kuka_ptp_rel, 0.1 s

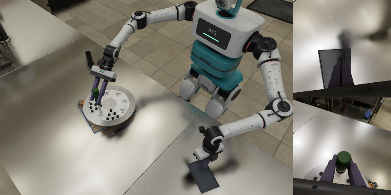R joints 85 30 -91 57 -95 40 5, 770 -190 184, 65 28 -70, 40 -92 0, 30. L joints 63 49 -74 76 -112 82 -79, 529 380 16, 3 10 -99, -97 26 0, 2. Torso joints 354. Base. Camera 1029 515 1025, -43 -49 -76, -77 64 1

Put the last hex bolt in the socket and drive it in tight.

R: PTP_REL {A1 0.01, A2 0.05, A3 -0.01, A4 0.07, A5 -0.02, A6 -0.01, A7 0.03}
R: GRIP(0.3)
L: PTP_REL {A1 0.58, A2 0.36, A3 0.21, A4 0.70, A5 0.27, A6 0.86, A7 0.17}
L: GRIP(0.4)
